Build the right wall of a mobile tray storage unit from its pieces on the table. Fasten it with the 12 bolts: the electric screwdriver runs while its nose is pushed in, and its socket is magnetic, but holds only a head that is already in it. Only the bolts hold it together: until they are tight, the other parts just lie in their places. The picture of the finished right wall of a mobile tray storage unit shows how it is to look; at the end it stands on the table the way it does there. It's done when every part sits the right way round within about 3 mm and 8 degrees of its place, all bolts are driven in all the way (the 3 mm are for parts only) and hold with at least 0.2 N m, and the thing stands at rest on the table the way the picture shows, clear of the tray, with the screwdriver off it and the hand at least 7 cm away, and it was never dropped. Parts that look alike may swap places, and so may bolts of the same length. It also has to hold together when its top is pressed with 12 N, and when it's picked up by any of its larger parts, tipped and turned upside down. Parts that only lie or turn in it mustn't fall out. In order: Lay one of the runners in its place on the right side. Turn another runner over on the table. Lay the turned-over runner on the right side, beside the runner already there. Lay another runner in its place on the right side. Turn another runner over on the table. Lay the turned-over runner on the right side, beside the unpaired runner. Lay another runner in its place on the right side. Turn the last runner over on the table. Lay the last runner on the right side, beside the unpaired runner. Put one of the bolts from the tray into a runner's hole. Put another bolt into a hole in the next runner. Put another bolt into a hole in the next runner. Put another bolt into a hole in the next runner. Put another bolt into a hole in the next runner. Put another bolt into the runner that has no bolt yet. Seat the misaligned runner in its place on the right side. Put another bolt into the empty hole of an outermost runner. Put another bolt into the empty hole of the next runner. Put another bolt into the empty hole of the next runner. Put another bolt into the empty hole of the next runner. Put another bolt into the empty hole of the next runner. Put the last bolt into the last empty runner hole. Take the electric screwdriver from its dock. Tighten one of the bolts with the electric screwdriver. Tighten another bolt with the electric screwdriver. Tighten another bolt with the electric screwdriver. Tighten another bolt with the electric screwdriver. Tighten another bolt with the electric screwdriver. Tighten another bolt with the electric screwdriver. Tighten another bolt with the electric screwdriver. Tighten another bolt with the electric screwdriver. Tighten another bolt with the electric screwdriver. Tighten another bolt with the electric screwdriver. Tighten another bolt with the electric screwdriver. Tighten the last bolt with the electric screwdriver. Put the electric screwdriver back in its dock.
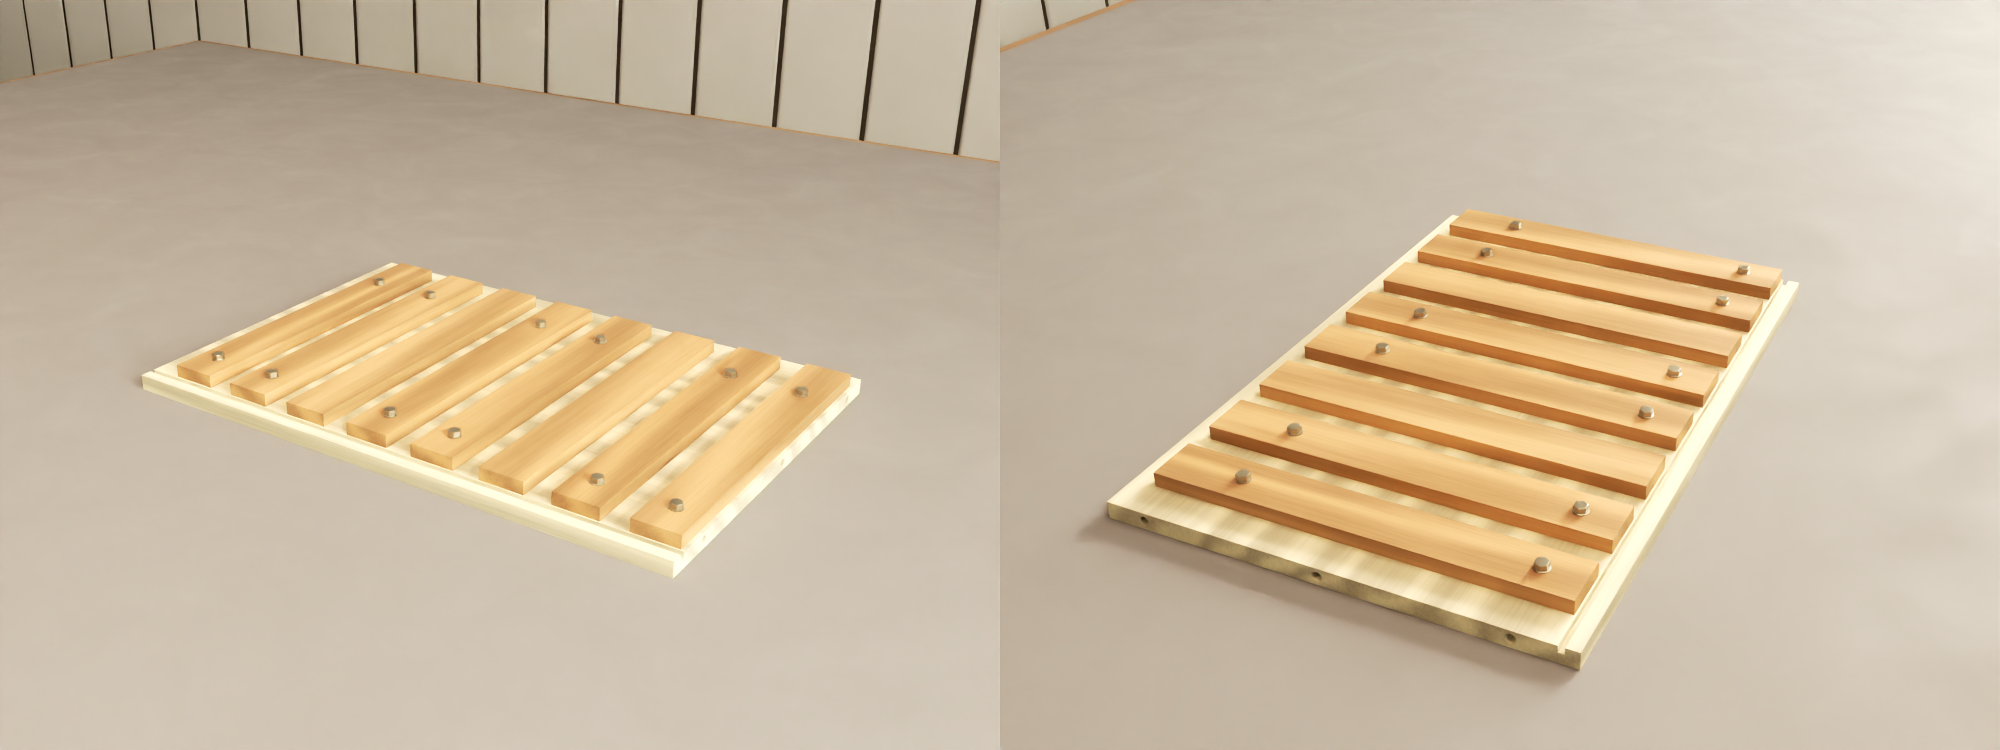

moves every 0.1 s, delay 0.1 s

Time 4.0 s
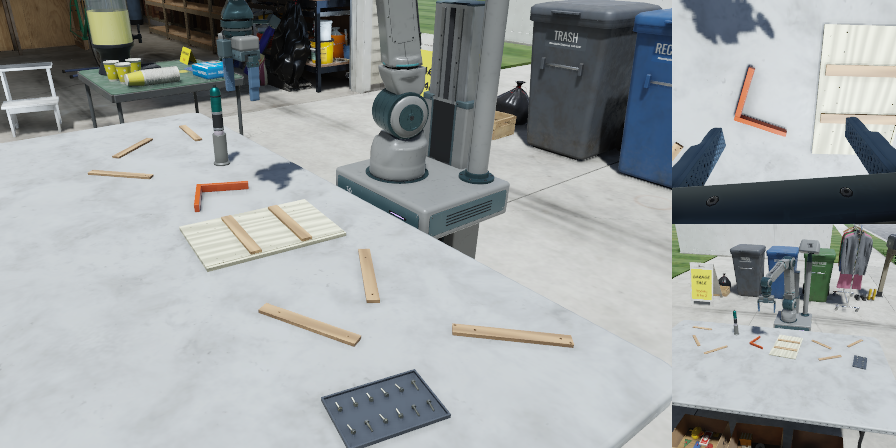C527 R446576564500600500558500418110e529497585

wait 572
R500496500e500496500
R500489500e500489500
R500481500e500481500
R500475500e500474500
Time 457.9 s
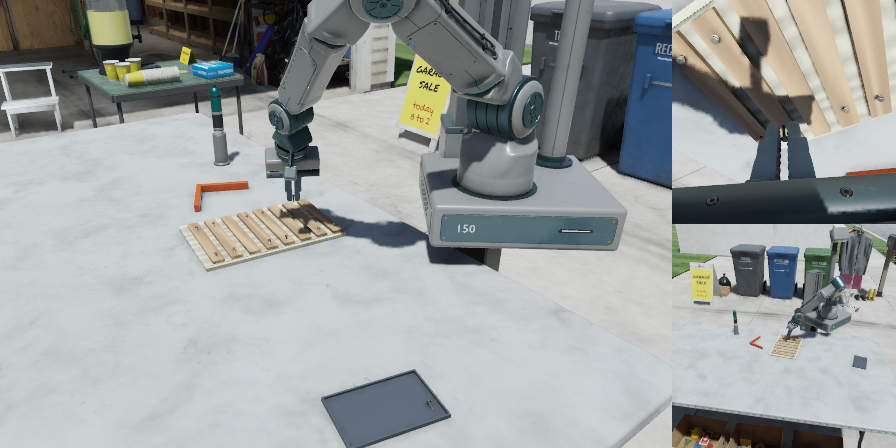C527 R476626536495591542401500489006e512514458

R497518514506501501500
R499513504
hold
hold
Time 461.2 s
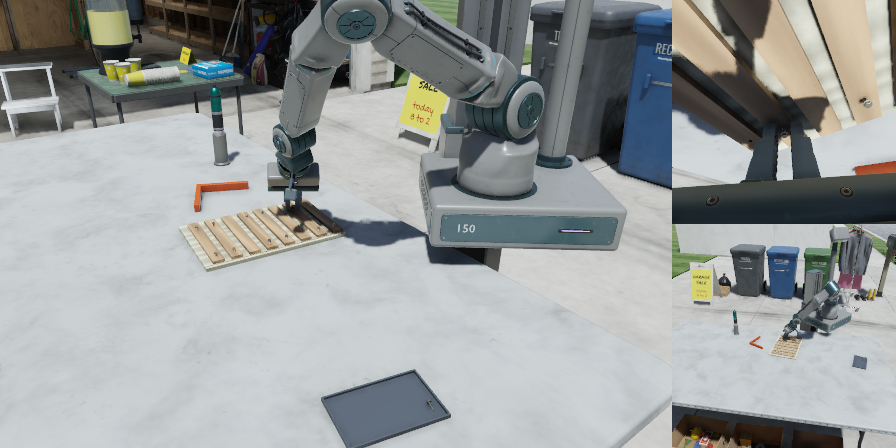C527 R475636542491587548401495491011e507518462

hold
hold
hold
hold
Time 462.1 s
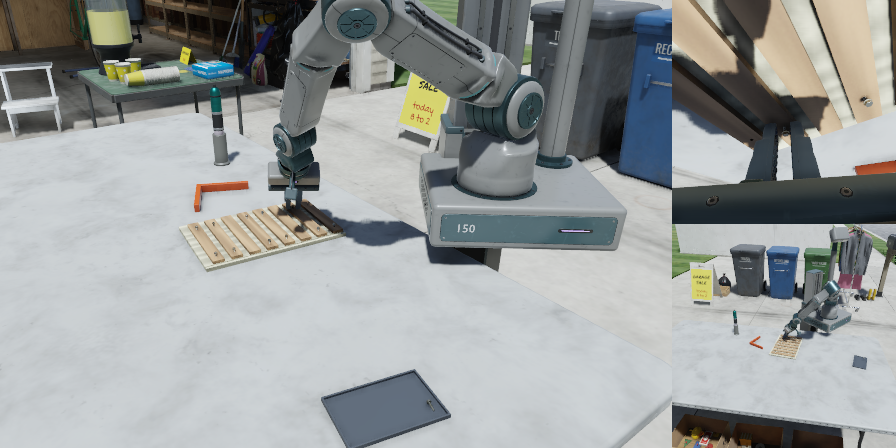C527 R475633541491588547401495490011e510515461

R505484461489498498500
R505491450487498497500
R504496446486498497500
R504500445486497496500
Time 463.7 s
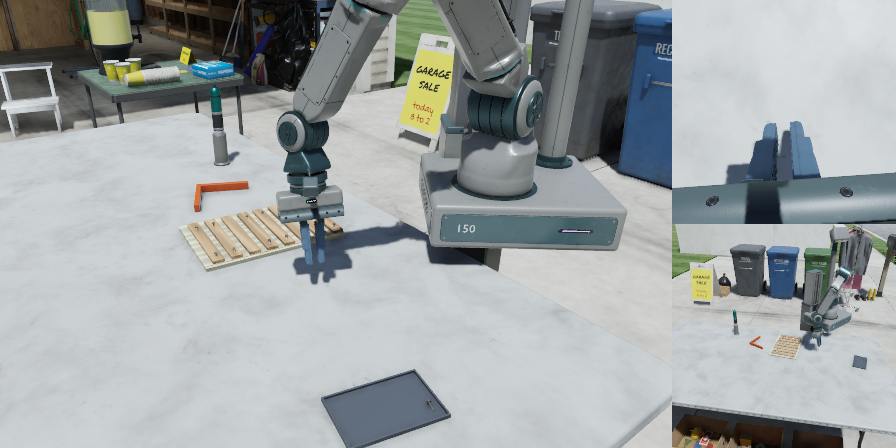C527 R493627457509597477402504478011e533495458

R523500450487499496500
R524500451487498495500
R526500451487498495500
R526500451488499496500
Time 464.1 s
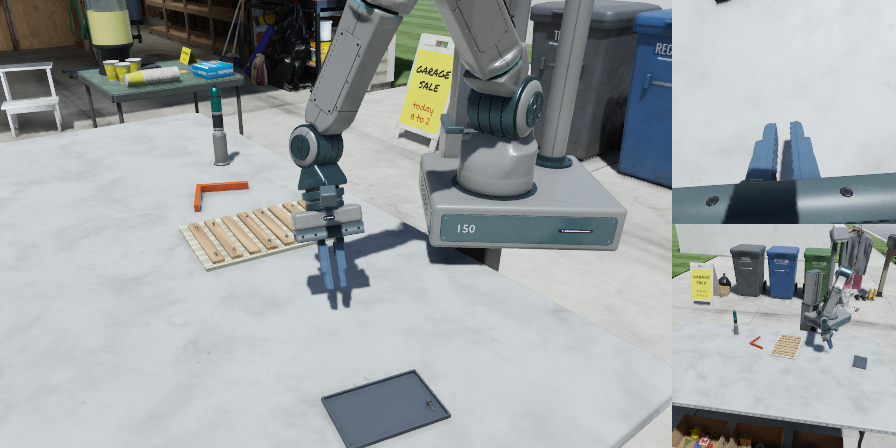C527 R503627436516590460403506475011e533495457

R527499452488499496500
R528498453488499495500
R528498454488499495500e503507487
R528499454489499496500
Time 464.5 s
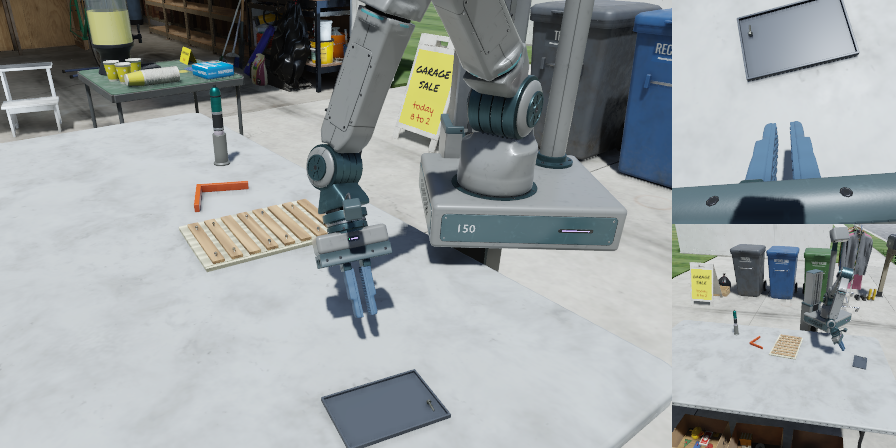C527 R515626416522581446404508473011e534497453

R529499454489499496500
R528499455488499495500
R527502457489499495500
R521511465490500496500
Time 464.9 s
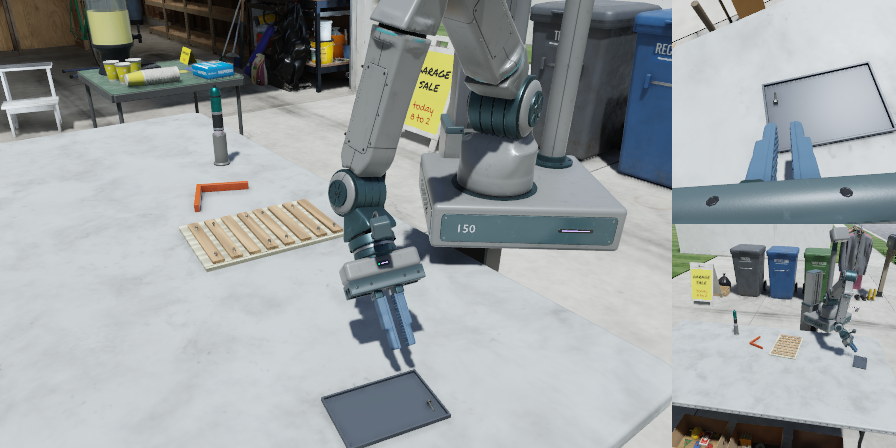C527 R527626397528570434405510470011e535502447

R514520474491500496500
R506521487
R502516495497500499500
R501507500
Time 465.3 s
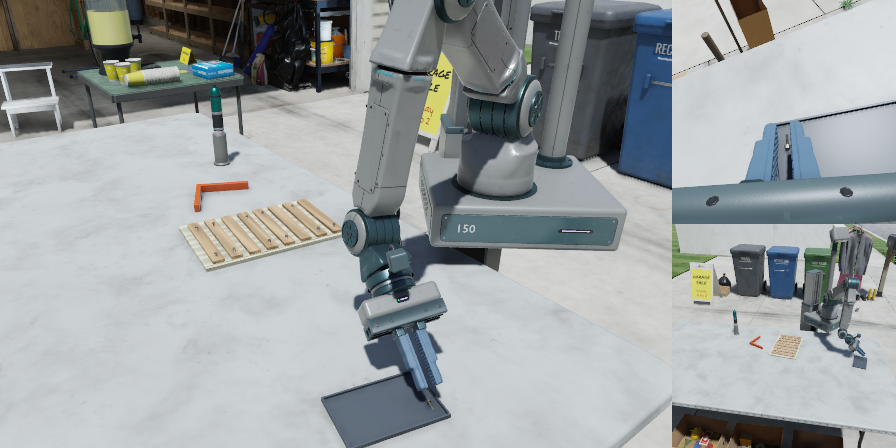C527 R532633388531562428406511469011e531512440

R500503501
hold
R500500500
hold
hold
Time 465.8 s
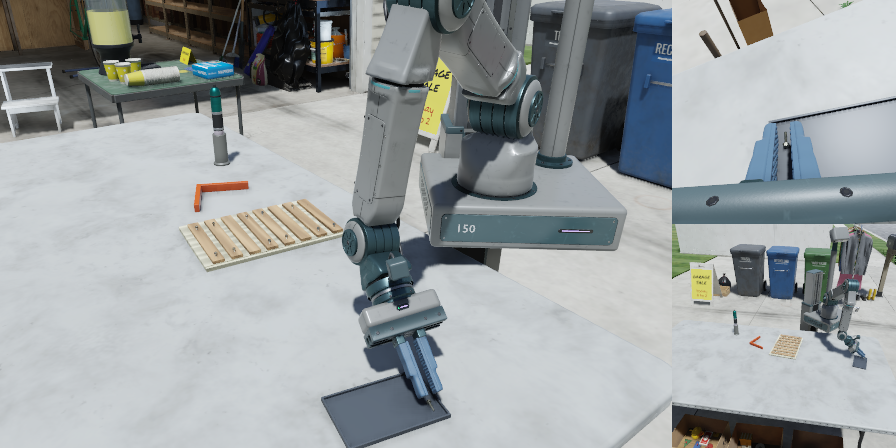C527 R532634388531561427406511469011e531513440

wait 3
R500501500
R500503500
R501506500501499500500
R501507500
R500506500
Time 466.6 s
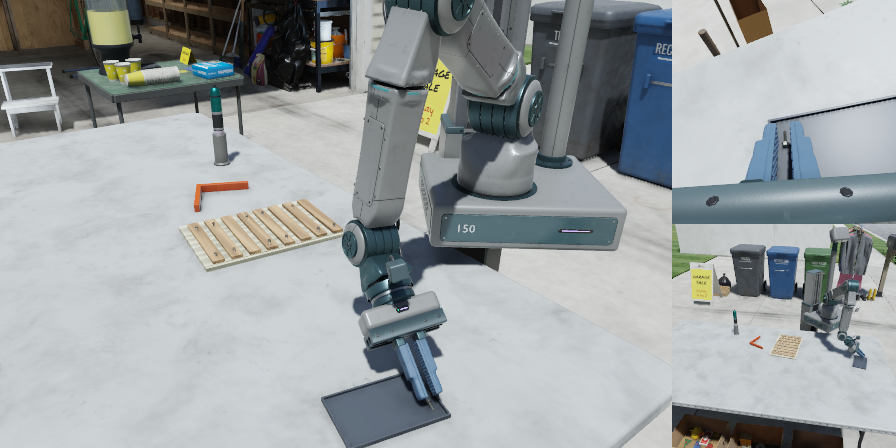C527 R532636388532562428406511468011e530514439

R500505501
R500504501
hold
hold
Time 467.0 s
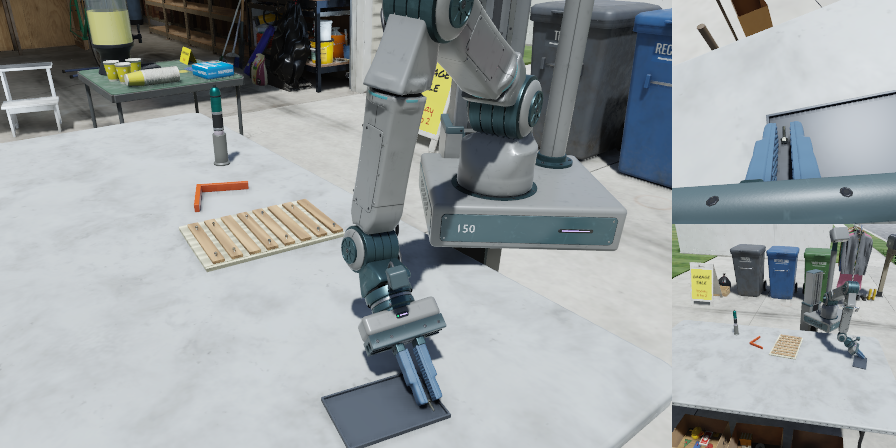C527 R532638388532561428406511468011e530516439

R500501500500500500500
hold
hold
R500501500500500500489
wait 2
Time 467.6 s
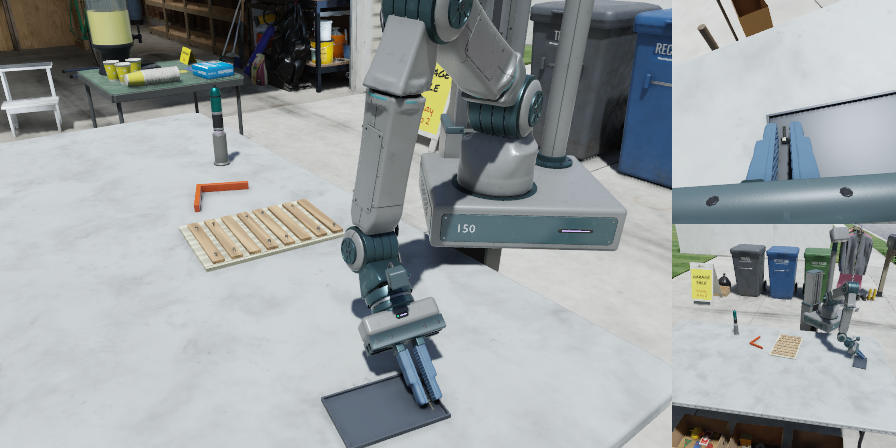C527 R532638388532561428406511468006e529516439

hold
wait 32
R499500500
R499490502501501501500
R498478505502501501500
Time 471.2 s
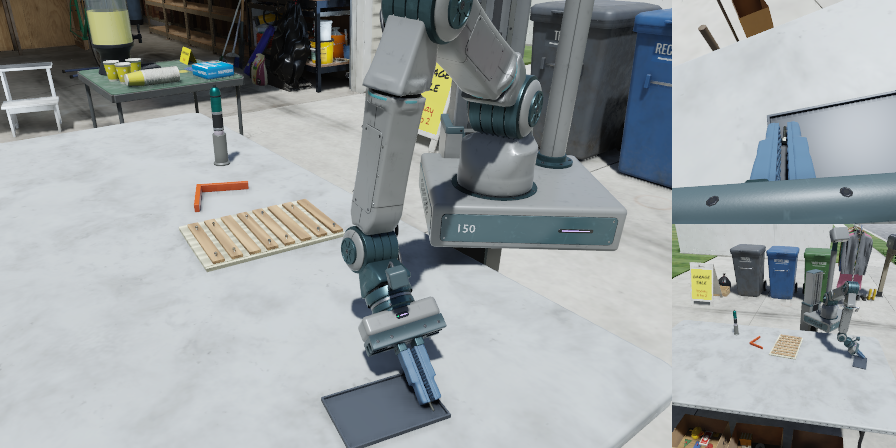C527 R532637388531562428406511468006e530514439

R493469515505501502500
R487470525508502503500
R479480536510502504500
R475492543511502504500
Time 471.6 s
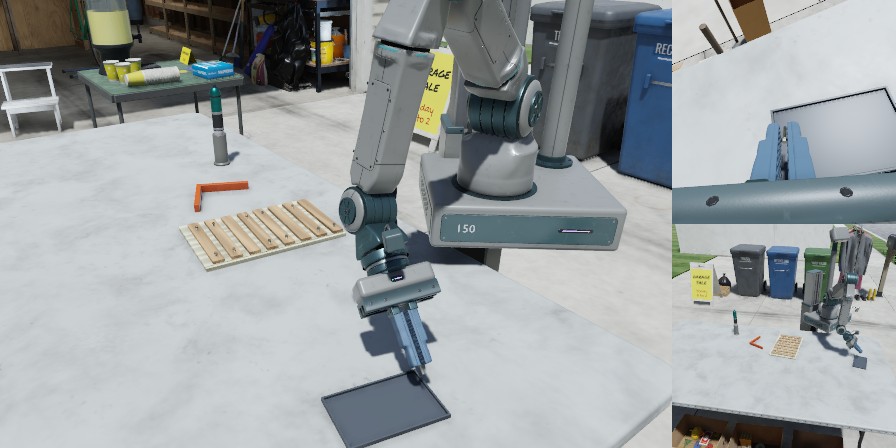C527 R527625398527570433405510472006e535501448

R473499546511503504500
R473500545511503503500
R474500545511503503500
R472500545511503503500
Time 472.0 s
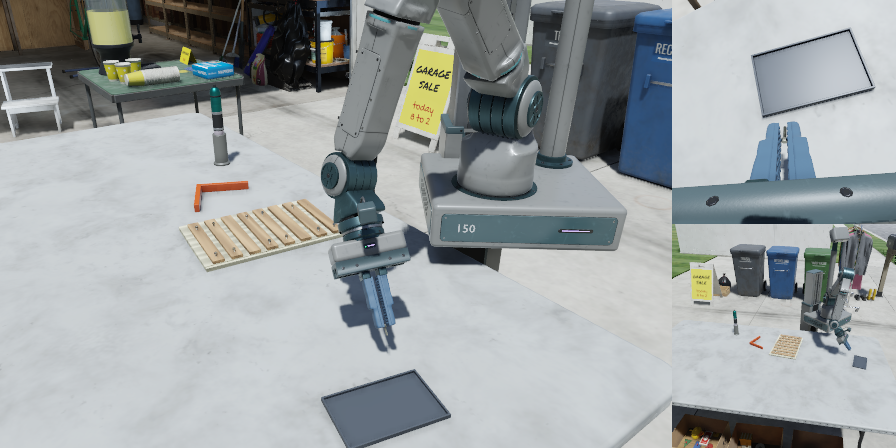C527 R515625417521580444403509477006e535496455

R472500546511503504500
R472500546511503503500
R473500547511503503500
R474500547511503503500
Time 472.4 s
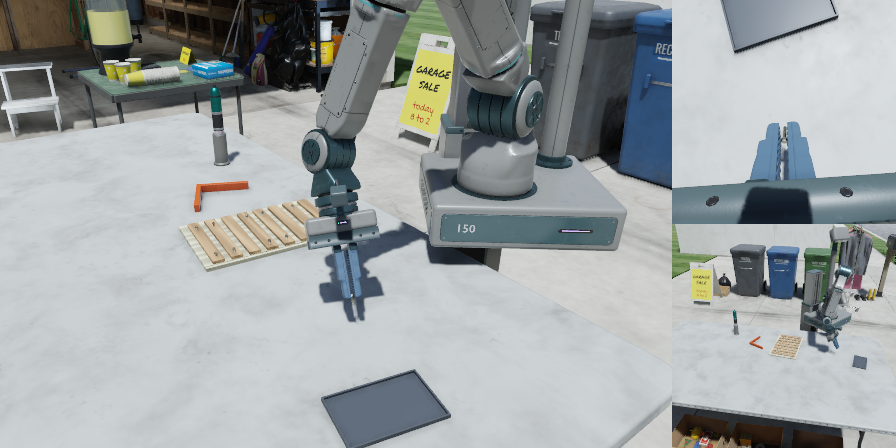C527 R504625436514589456402507483006e534493460

R476500548512503503500
R478500548513503503500
R479500547513504502500
R480501547513504502500
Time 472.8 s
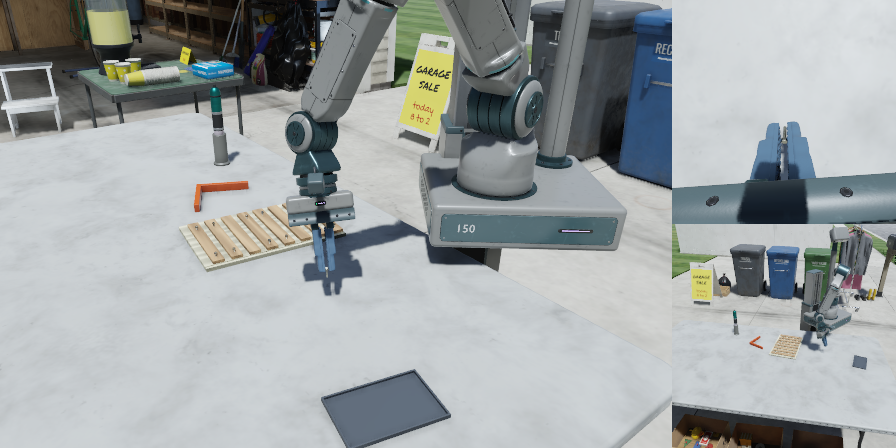C527 R494625456509595472401506489006e533493462

R480500548513503502500e496506495
R480499549513503502500
R482500550513504502500
R485501552513504502500
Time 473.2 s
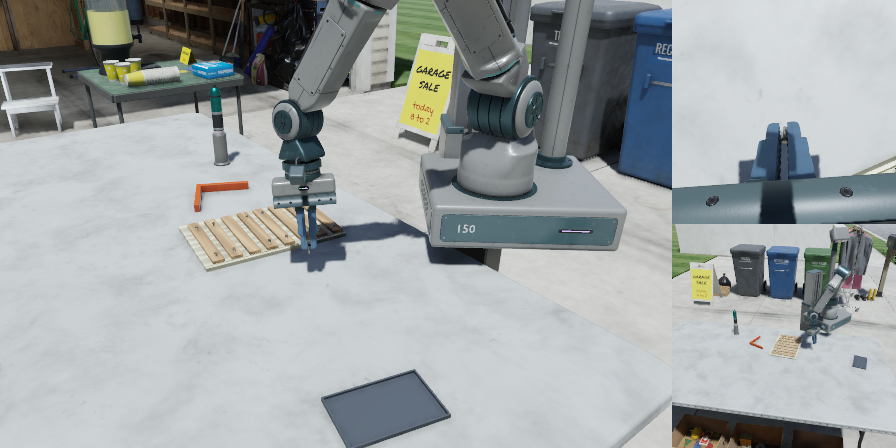C527 R486625477505599489400505495006e530496460

R488501552513504502500
R490500551514504501500
R494500552514504501500
R497501553514504501500
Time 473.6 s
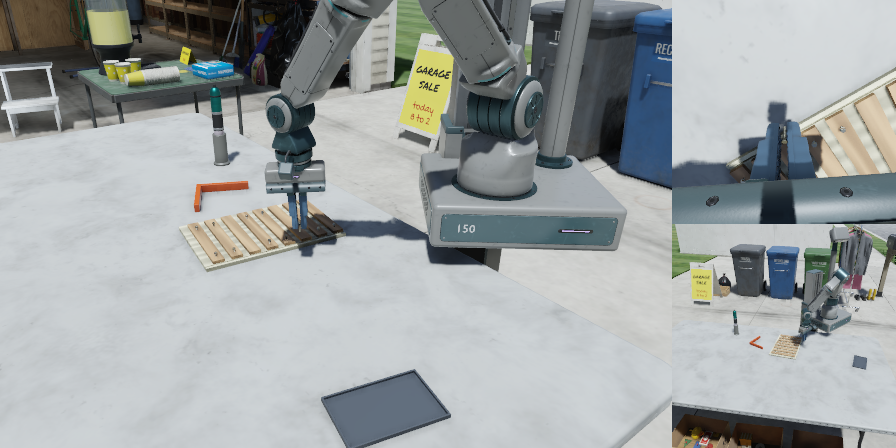C527 R481625498503600508400503501006e526500459

R501501554514505501500
R503501553514505500500
R504500552514504500500
R504500553514504500500
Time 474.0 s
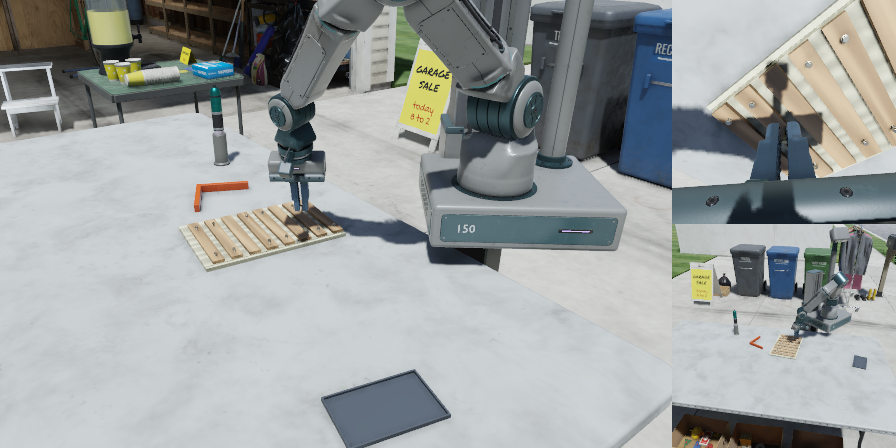C527 R482625521504596527400502508006e520506458

R504501553513504500500
R503504551513504499500
R500512542512504499500
R498519529510504499500
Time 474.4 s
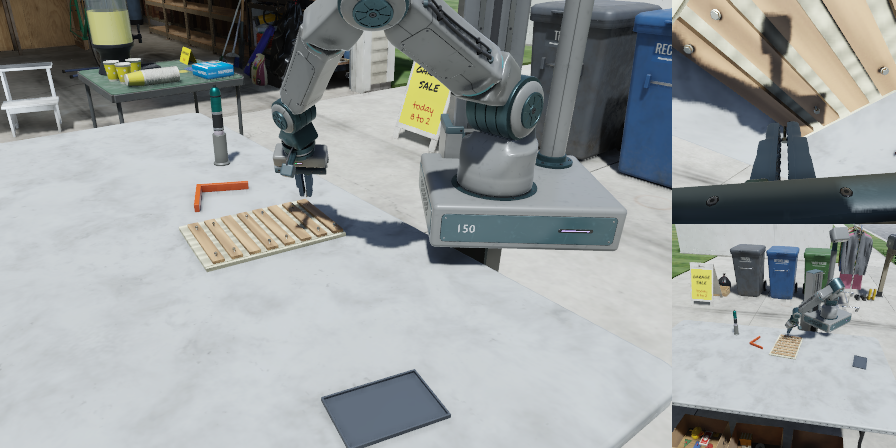C527 R483627542507590543401500515006e511516458

R498518515507502500500
R500513505
R500507500
hold
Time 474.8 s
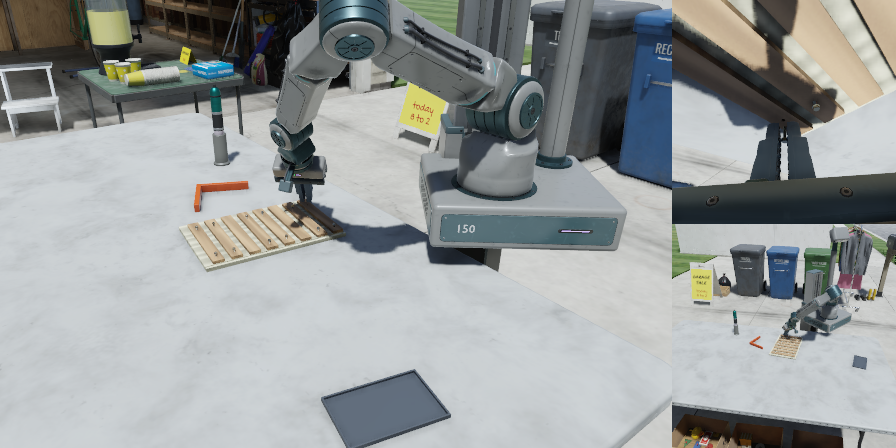C527 R483633546508587549401500517006e506524457

hold
hold
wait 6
R501500501500500497500
R501501501499500495500
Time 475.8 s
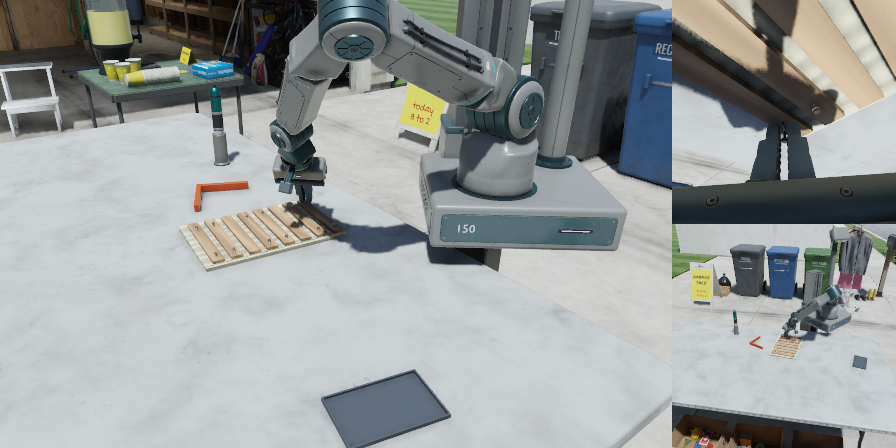C527 R483633546509587549401501516006e506524457

R500502500e497510496
R500503500
R500504500
R500504500
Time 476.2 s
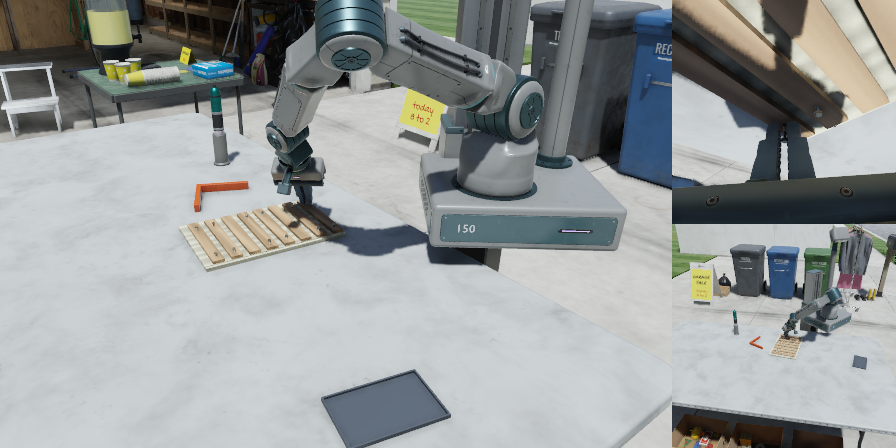C527 R483635546512587548401504516006e505527456

R500503500
R501503500
hold
hold
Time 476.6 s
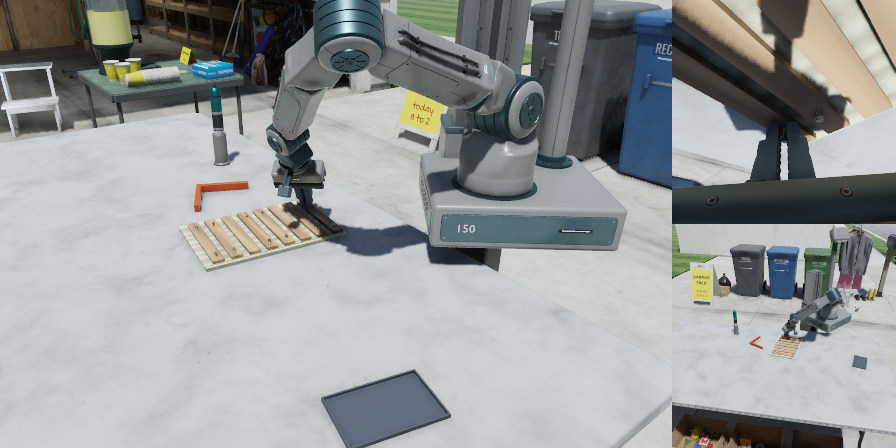C527 R483636546511587548401504516006e504528457

hold
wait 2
R500500500500500500514
R500500500500500500505
hold
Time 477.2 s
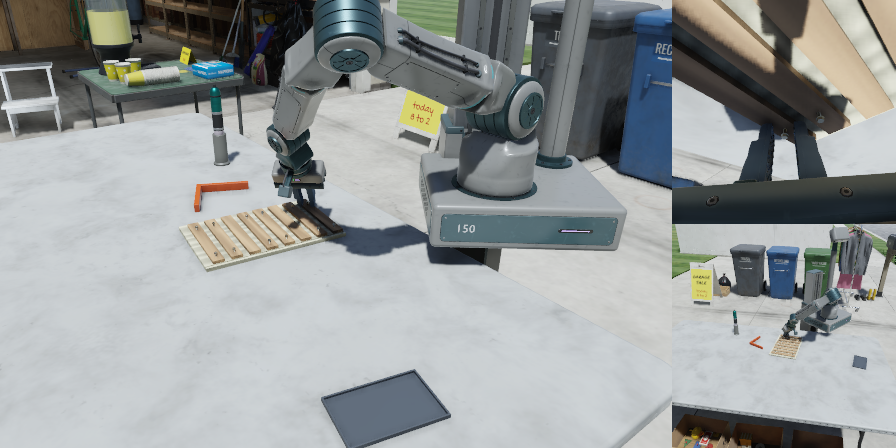C527 R483636546511587548401504516018e504528457

hold
hold
hold
hold
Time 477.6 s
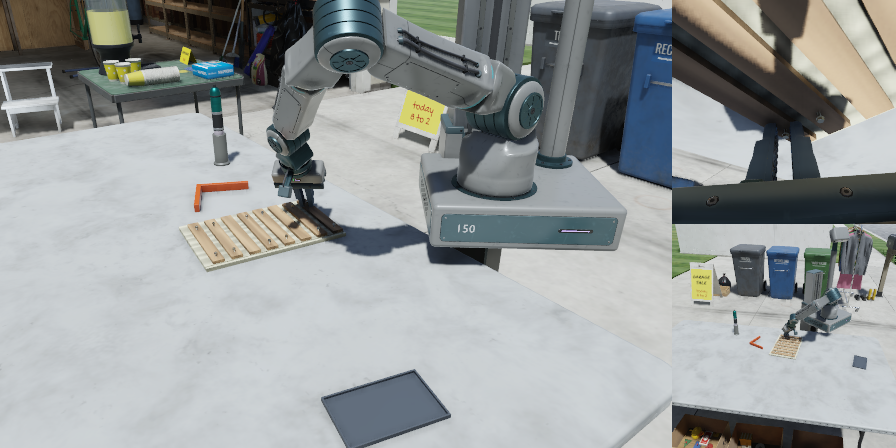C527 R483636546511587548401504516011e504528457

hold
hold
hold
hold
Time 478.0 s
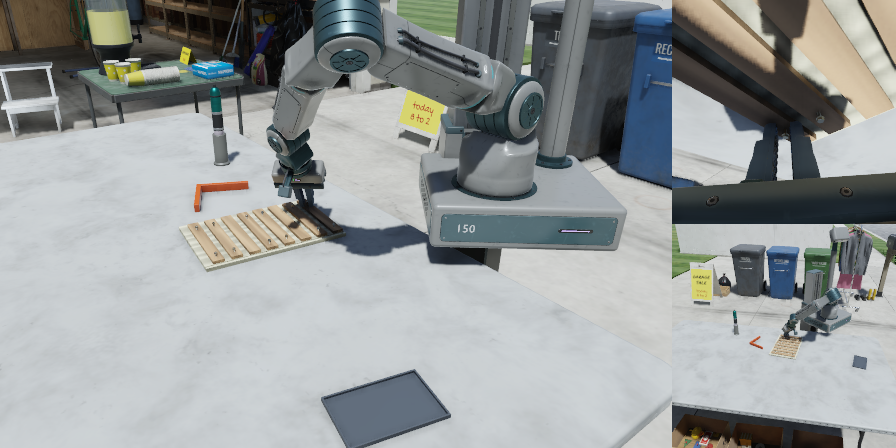C527 R483636546511587548401504516011e504528457

hold
hold
hold
hold
